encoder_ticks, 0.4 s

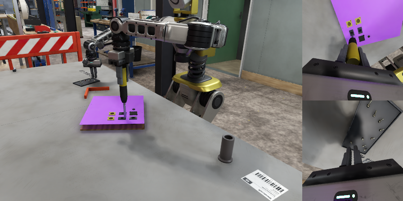R joints 88 84 -110 92 -98 75 -45, 347 -524 36, -10 -13 -99, 82 -57 0, 8. L joints 97 35 -90 97 -83 94 3, 453 129 204, 0 0 -100, -87 -50 0, 30. Torso joints 365. Base. Camera 836 921 485, -50 -77 -39, -84 55 0
3046,3003,800,3095,934,2897,1541,8,3154,2442,1028,3152,1099,3114,2077,30,365,0,0,2048

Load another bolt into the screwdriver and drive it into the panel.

3023,2989,790,3083,933,2866,1548,18,3146,2442,1024,3155,1091,3106,2079,20,365,0,0,2048
